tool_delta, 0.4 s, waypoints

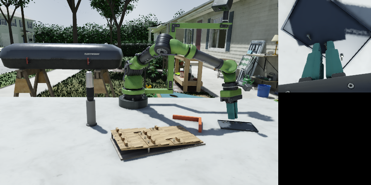R 428 322 881, 12 98 -17, -83 0 -56, 11. Camera 359, 0 24 97, 100 -1 0

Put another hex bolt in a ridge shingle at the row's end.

R508503516500500498500
